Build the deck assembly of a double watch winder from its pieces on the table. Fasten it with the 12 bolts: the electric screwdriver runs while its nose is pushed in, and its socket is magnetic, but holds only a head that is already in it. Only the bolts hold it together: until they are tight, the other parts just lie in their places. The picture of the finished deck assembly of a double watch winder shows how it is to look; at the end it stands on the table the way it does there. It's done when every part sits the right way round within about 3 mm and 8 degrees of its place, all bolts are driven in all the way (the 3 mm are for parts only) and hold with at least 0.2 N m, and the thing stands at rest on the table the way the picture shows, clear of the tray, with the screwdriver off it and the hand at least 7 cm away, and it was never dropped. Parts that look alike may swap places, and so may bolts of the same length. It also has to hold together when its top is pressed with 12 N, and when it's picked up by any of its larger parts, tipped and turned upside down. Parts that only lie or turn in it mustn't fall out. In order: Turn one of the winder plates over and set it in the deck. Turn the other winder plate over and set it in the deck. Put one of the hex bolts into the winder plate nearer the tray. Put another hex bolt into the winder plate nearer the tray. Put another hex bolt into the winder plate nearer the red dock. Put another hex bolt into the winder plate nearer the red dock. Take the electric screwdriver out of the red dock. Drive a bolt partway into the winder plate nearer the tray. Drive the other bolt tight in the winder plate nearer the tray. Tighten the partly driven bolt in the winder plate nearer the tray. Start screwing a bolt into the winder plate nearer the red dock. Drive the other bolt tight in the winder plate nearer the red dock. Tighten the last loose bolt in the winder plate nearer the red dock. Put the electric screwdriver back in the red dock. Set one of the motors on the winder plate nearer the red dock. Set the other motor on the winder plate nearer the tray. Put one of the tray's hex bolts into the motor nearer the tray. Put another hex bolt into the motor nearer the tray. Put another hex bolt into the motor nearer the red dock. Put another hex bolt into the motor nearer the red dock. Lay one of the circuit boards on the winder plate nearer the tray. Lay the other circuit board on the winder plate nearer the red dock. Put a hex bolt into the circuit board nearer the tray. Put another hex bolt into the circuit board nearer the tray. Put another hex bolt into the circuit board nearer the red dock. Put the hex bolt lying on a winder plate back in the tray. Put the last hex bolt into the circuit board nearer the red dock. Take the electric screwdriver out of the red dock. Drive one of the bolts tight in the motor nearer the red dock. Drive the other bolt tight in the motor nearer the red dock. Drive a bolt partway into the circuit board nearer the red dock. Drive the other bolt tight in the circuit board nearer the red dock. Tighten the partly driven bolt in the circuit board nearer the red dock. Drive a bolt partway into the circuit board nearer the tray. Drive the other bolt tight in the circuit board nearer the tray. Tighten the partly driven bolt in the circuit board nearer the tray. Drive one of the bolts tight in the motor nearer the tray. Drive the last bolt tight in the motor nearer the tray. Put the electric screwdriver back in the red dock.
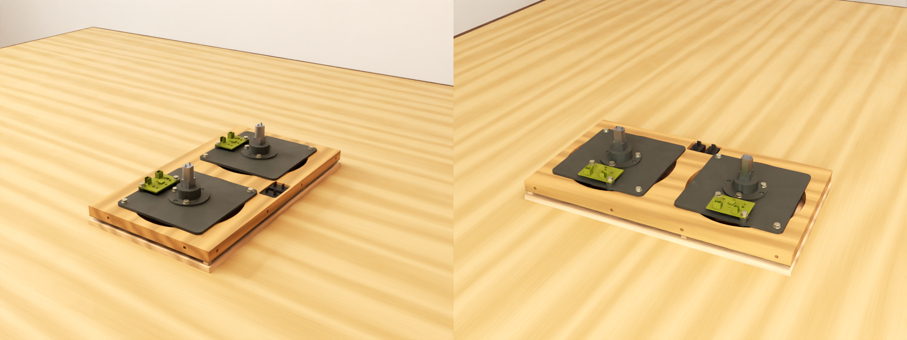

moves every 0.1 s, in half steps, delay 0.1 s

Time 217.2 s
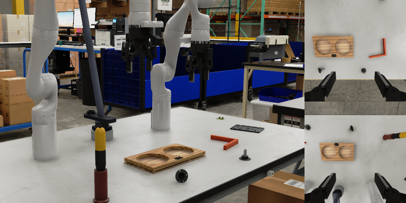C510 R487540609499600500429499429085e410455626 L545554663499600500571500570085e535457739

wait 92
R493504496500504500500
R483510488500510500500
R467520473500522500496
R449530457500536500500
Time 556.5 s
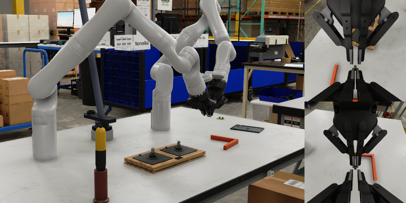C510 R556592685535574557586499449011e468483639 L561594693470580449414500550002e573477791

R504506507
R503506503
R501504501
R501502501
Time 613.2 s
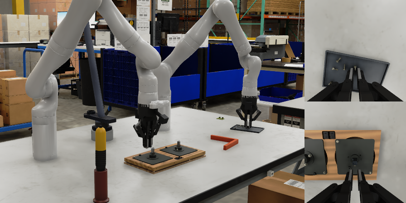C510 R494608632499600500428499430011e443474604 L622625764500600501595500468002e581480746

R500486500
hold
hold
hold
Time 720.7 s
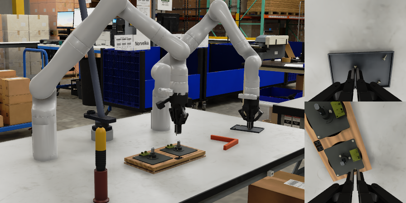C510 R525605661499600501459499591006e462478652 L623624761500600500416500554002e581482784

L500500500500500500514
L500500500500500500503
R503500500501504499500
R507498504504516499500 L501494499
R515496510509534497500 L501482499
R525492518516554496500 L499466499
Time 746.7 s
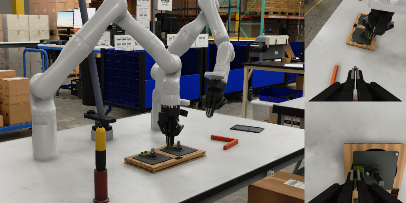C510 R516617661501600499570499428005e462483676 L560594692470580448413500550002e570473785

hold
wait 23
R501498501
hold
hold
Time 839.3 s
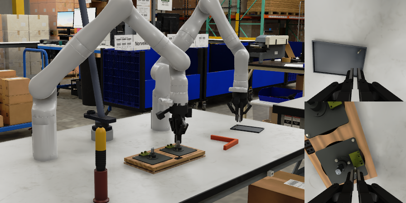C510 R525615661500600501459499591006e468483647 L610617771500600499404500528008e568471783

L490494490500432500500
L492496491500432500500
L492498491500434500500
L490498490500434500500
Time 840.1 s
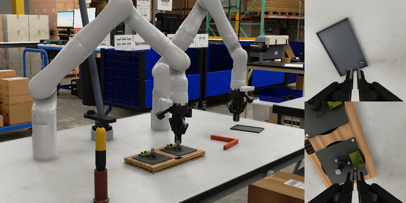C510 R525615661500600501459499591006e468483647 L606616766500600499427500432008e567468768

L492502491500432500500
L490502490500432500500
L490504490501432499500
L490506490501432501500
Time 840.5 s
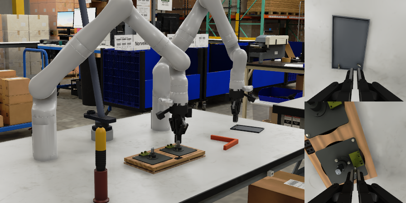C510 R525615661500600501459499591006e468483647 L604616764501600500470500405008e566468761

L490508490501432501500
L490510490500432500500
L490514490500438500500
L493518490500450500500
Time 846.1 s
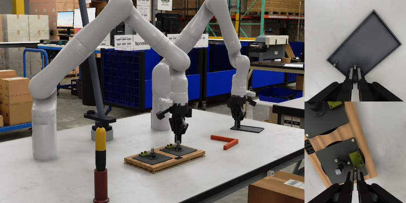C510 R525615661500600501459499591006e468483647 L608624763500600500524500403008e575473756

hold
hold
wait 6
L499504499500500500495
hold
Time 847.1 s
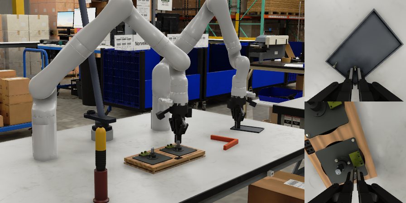C510 R525615661500600501459499591006e468483647 L608625763501600500524500403008e575473756

hold
hold
hold
hold
hold
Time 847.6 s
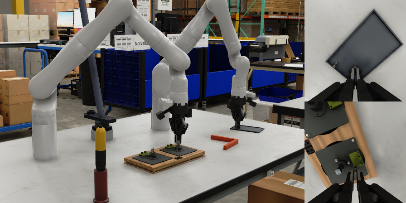C510 R525615661500600501459499591006e468483647 L608625763501600500524500403002e575473756

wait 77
R500502500
hold
R500504500
R500504500
R500504500
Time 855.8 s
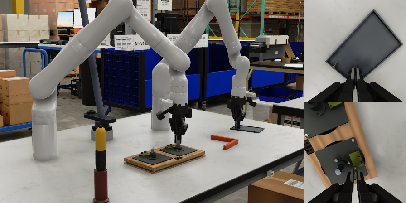C510 R526616661500600501459499591006e468483647 L608625763501600500524500403002e575473756

hold
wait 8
R500504503
hold
R498506504
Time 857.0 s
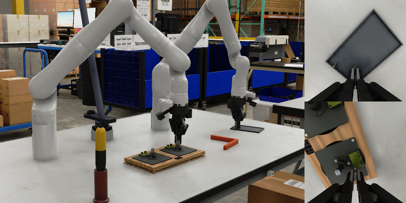C510 R526616661500600501459499591006e468483647 L608625763501600500524500403002e575473756

R497508503
hold
R499506499
hold
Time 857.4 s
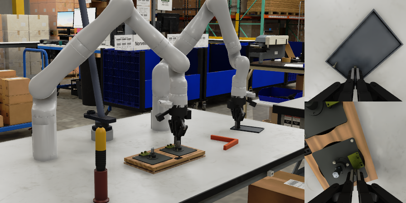C510 R525617661500600501459499591006e469483647 L608625763501600500524500403002e575473756

R500502500
R500502503
hold
hold
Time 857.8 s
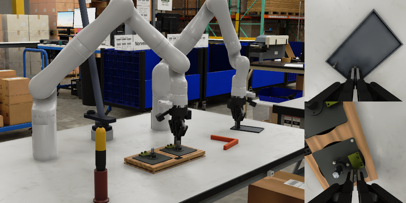C510 R525617661499600501459499591006e469483647 L608625763501600500524500403002e575473756

hold
R499502501
hold
R500502500
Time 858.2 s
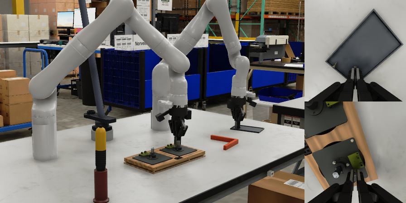C510 R525617661500600500459499591006e469483647 L608625763501600500524500403002e575473756

hold
R501500501
hold
hold
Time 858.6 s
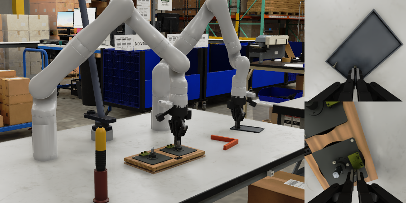C510 R525617661499600501459499591006e469483647 L608625763501600500524500403002e575473756

hold
hold
hold
hold
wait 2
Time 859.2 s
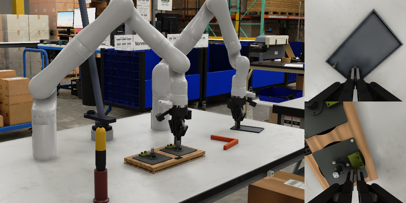C510 R525617661499600500459499591006e469484647 L608625763501600500524500403002e575473756

hold
hold
hold
hold
hold
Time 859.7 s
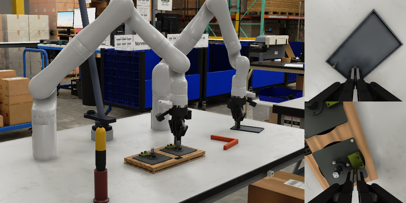C510 R525617661499600500459499591006e469484647 L608625763501600500524500403002e575473756

hold
hold
hold
hold
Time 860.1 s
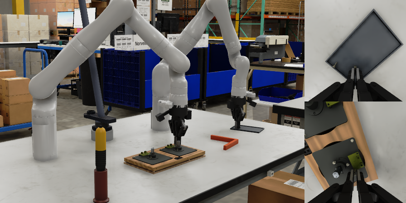C510 R525617661499600500459499591006e469484647 L608625763501600500524500403002e575473756

hold
hold
hold
hold
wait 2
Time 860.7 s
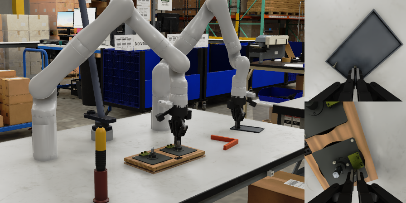C510 R525617661499600500459499591006e469484647 L608625763501600500524500403002e575473756

hold
hold
hold
hold
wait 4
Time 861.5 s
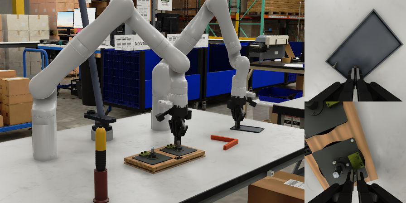C510 R525617661499600500459499591006e469483647 L608625763501600500524500403002e575473756

hold
hold
hold
hold
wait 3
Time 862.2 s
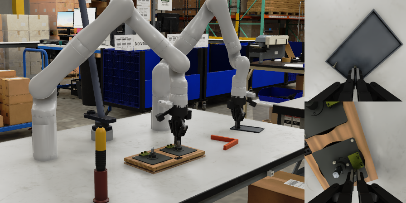C510 R525617661499600500459499591006e469483647 L608625763501600500524500403002e575473756

hold
R501500501501500499514
R501500501501500499505
hold
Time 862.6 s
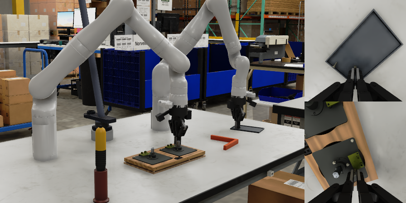C510 R525617661500600501459499591014e469483647 L608625763501600500524500403002e575473756

hold
hold
R499496499 L497500500
R499490499 L497492500
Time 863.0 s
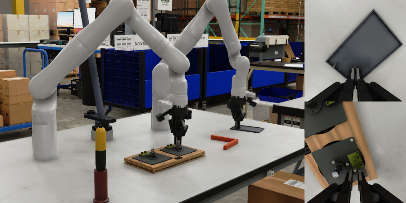C510 R525617661500600501459499591011e469483647 L608625763501600500524500403002e575473756

R500476500 L497476497499504501500
R501460501 L498458489499510501500
R506446503503512500500 L484450468494526503500
R510444505507526499500 L465452448488548505500
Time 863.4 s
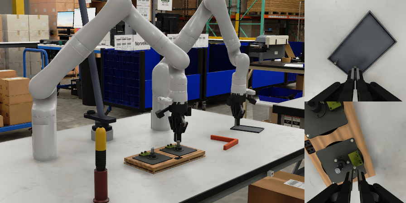C510 R525611662500600501460499592011e465480647 L607618762500600499518499402002e568469756

R517456509513544496500 L457460436483560505500
R525470515519560496500 L457468433481564504500
R529478517521570499500 L456472432480564502500
R532478517523572498500 L453472432479564501500
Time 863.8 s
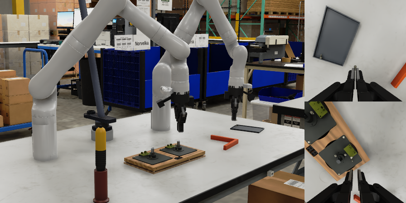C510 R529602664505599511496489599011e462477645 L598610748495599489474488404002e560464761

R529482519524572499500 L453472432477562499500
R528484518525570504500 L456474432477560496500
R528482515527568505500 L456480432477560496500
R529480517528566507500 L457480433476558495500
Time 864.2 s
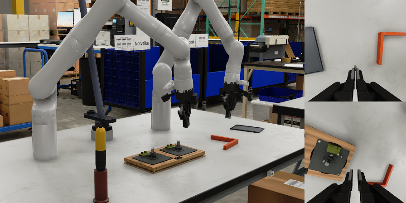C510 R536598668513596524547473584011e461476644 L588604734489597478434476429002e555462766

R526482517529566508500 L458478435475558493500
R528482518529564511500 L461478435473558492500
R528482518532562514500 L461480435472556491500
R528482518533562515500 L461482435474554489500
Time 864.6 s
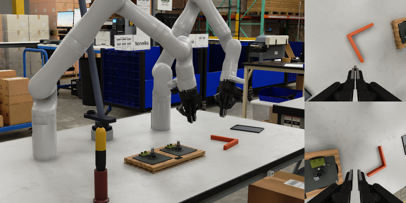C510 R541594672521591536582464545011e461476641 L579600720482593468409472469002e555462771

R528482515533562518500 L460482433471556486500
R528480518536562521500 L457484431469556485500
R528480518537562523500 L456484429468556483500
R528482518540560525500 L452486430468556480500
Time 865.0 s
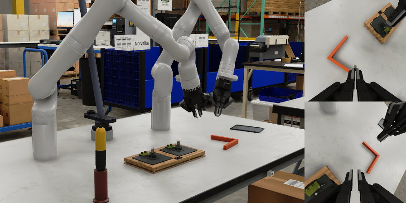C510 R547590676527584547596473493011e462477639 L570596705476587458403480514002e558464775

R529486522540556525500 L454490433468552480500
R529498522533546521500 L466494449475538485500
R525508526524530514500e518516502 L480496470483524491500
R518518522512516508500 L491498487
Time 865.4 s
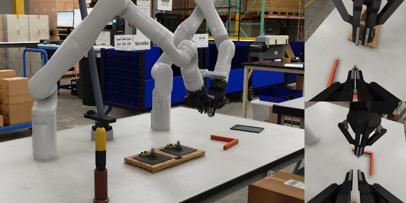C510 R553588681533576556588496453011e465480638 L561594693471582450412499548002e565469779

R512520519 L497498497497502500500
R508514514 L500500500499500501500
R504510507
hold
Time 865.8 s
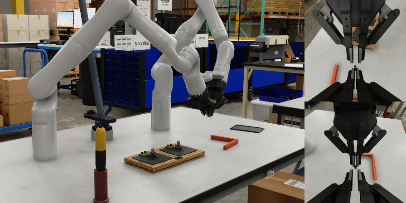C510 R556592684534574557586500449011e468483639 L561594692470581449414500550002e566469780

hold
hold
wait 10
R501502501
R503504503
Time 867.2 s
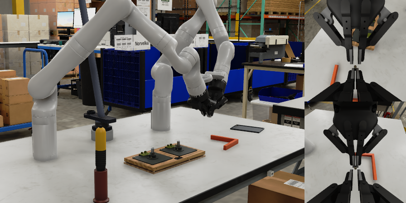C510 R556592684535574557586499449011e468483639 L561594692470581449414500550002e566469780

R503506506
R503506506
R503506506
R501506504
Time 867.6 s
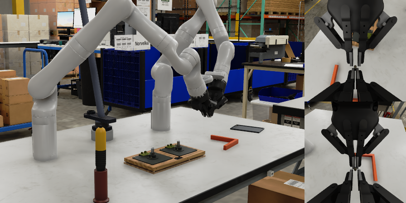C510 R557593685534574557586499449011e469484640 L561594692470581449414500550002e566469780

R501504504
hold
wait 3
R500500500500500500489
hold
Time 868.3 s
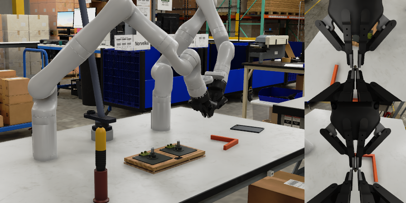C510 R557594686534574557586499449011e469484640 L561594692470581449414500550002e566469780

hold
hold
hold
hold
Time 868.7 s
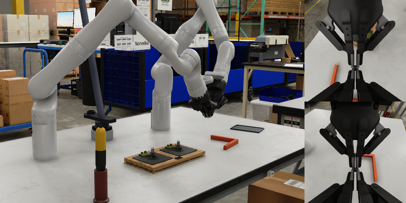C510 R557594686534574557586499449005e469484640 L561594692470581449414500550002e566469780

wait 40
L500500500500500500514
L500500500500500500503
R500498500 L501498501
R497496497 L504496504
R496490490 L508494512
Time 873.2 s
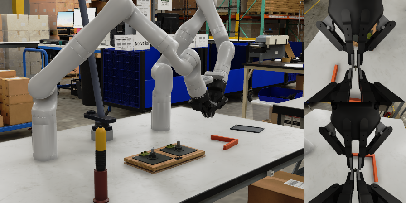C510 R557593686534574557586499449005e469484640 L561594693470581449414500550008e565469781

R492482483 L510490523
R484480477496502504500 L519488535500504497500
R467488471488504511500 L528494548502512490500
R447504467480508519500 L536504559503518486500
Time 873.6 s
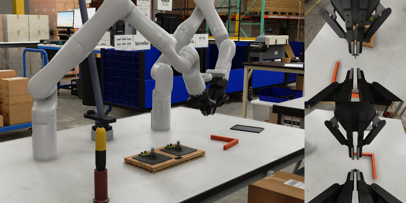C510 R554590682534576555586500448005e465480641 L564592698471581449415502552008e561468785

R433522464471510524500 L541514571506524480500
R426532462466512529500 L543522575506530478500
R425534461464514528500 L545526575505532476500
R428532463464516528500 L547526574506532478500e498502513
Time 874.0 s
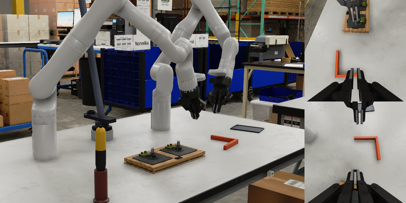C510 R539595674522591536581504441005e459475653 L573595713475587457427512568008e559468790

R425534463461516528500 L548526578508534476500
R424536462458516528500 L552526583509536475500
R435534468464514523500 L552526585511540476500
R454532477474510516500 L552524585514540476500
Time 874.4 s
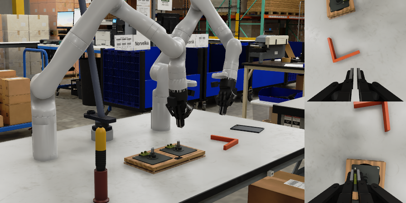C510 R523602666506599509573502431005e456476669 L584600731481592467450520584008e559470794

R475526485486506508500 L554526584515540478500
R490520495494502505500 L554528584513542479500
L554528584513542482500
L552528585516542482500
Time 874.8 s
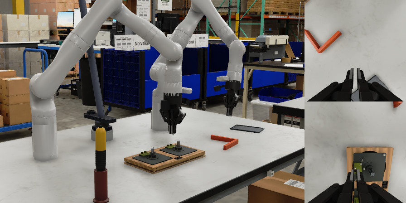C510 R518607664500600499570500429005e458479673 L597607751489598482485517597008e561473799

L552526585516542482500
R500500500 L552524588516542485500
L548528581516538488500
L540536569515532489500e522528526
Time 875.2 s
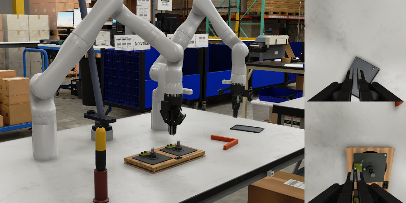C510 R519607664500600499570500429005e458479673 L607611768495600493513507599008e564477803

L528540545510524493500
L513544523506512495500
L506534503
L499520499
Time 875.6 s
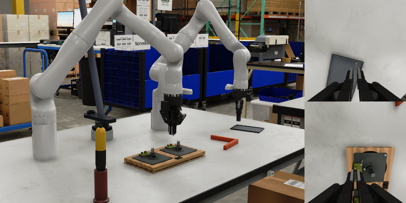C510 R519607664500600500570500429005e458479673 L612620776499600499527501596008e569482807

L502506496
hold
hold
L500500500
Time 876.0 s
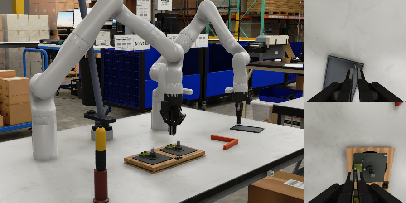C510 R519607664500600500570500429005e458479673 L612621776500600500527501596008e570482806

hold
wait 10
R496502496
R490504490
R480508478
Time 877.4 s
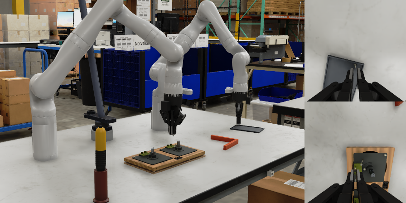C510 R518607663500600499570500429005e458478673 L612621776500600500527500596008e570482806

R470512471
R469518469
R477520478
R486522485
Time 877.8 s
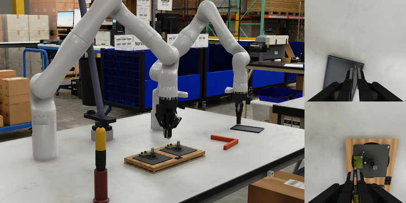C510 R512610657500600500570500429005e457476670 L612621776500600500527501596008e570482806

R492524494
R497520500
R500514500
R501508499
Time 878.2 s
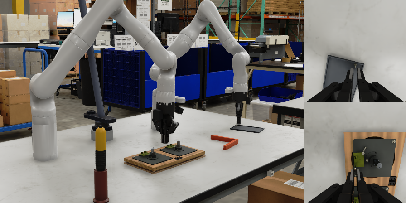C510 R511614656500600500570500429005e459478670 L612621776500600500527500596008e570482806

R500504500
hold
hold
hold
hold
